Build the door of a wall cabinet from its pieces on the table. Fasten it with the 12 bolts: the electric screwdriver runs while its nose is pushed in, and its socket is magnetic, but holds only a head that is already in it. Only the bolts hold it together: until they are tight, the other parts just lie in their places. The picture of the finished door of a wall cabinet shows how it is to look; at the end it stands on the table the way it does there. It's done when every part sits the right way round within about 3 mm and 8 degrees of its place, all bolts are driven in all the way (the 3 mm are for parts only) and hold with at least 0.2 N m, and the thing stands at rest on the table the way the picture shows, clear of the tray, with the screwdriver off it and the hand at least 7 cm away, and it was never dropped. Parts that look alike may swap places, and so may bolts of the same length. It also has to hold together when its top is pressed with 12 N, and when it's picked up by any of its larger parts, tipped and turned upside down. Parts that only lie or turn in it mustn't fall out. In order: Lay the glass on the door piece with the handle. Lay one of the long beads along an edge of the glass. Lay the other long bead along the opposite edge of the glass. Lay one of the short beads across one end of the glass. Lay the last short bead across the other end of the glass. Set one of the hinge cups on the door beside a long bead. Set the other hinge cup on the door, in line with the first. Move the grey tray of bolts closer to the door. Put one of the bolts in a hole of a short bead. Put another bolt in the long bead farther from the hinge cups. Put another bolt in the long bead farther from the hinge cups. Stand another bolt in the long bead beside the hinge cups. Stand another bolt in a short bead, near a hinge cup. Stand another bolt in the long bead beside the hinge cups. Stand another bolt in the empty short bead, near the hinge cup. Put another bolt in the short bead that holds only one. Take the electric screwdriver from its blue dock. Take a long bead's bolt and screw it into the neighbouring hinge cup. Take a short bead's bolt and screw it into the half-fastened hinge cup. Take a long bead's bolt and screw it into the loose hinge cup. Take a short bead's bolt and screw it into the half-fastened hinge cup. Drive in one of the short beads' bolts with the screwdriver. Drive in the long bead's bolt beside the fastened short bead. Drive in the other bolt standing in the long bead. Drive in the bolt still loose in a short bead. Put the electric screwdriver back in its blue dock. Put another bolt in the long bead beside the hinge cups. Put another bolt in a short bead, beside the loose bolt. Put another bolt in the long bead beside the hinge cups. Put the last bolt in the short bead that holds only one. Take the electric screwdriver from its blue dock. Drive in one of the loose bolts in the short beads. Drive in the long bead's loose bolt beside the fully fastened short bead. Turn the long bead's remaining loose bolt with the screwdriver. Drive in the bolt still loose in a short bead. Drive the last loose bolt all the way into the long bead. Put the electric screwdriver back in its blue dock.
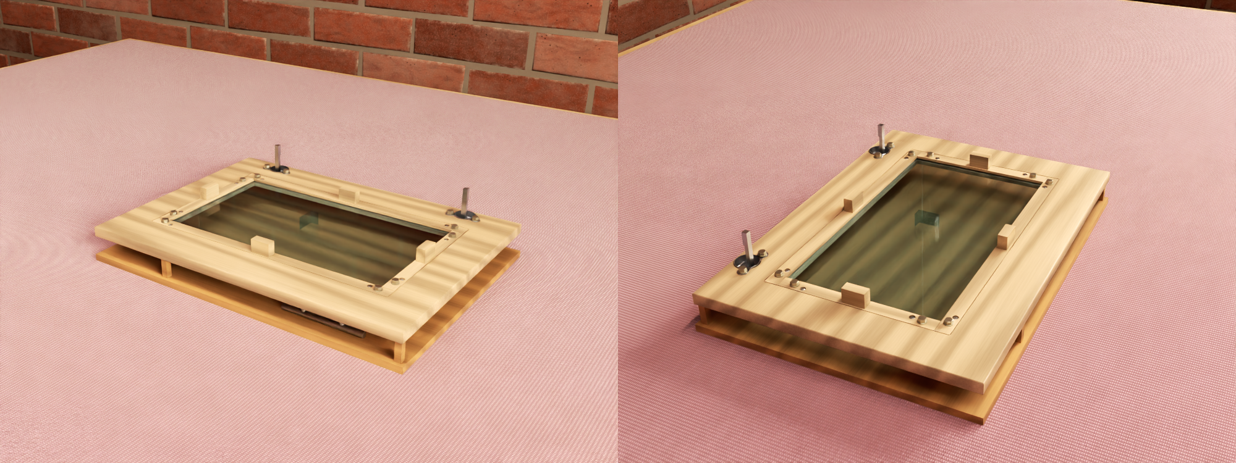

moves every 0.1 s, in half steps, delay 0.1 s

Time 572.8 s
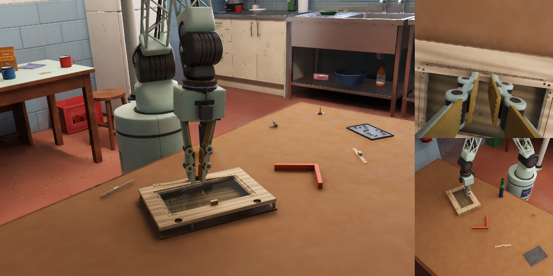C520 R488625519492600498593508536017e475439579

R502502499
R504502501498498501500
R505502503
R504500505500498500500
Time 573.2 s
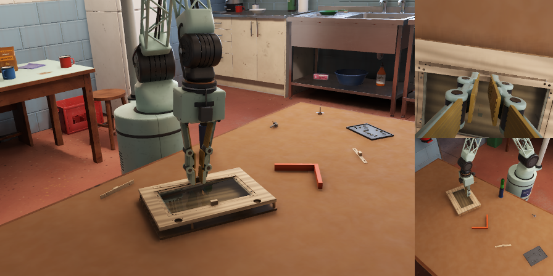C520 R488626519493600498593508537017e475440579

R501500504500496500500
R501502502502496499500
R500504500503496497500
R499506498502498493500
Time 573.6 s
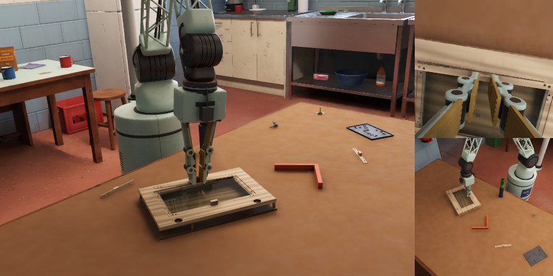C520 R488626520493600497592508538017e475439579

R498508499504498491500
R498508499504500491500
R498508499504502491500
R498506501502502493500
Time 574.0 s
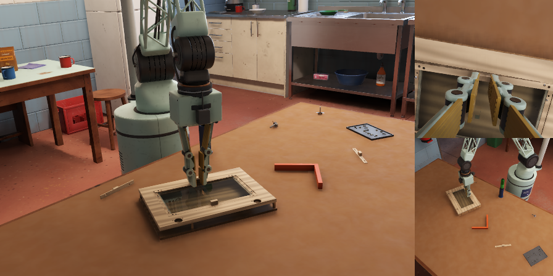C520 R488627520498600500592502539017e473440577

R498504501501504496500
R499504502
R499504504500504500500
R499504504
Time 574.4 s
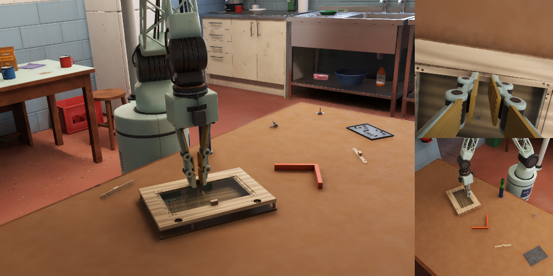C520 R488628520502600501593498538017e471440576

R499504502500504500500
hold
R500502500501500502500
hold
